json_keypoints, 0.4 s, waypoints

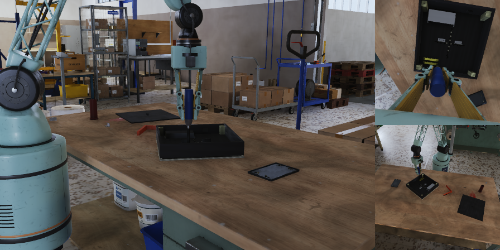R 242 -524 165, 0 0 -100, 28 -96 0, 31. Base. Camera -1076 -731 419, 96 15 -22, 16 -99 0
{"arm": {"points": [241.7, -523.6, 285.1, 234.5, -499.4, 165.0, 248.9, -548.6, 165.2]}, "base": [0.0, 0.0, 0.000]}

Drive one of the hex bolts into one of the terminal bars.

{"arm": {"points": [241.5, -523.7, 283.3, 238.7, -514.8, 163.2, 244.3, -534.1, 163.3]}, "base": [-0.1, 0.0, 0.000]}
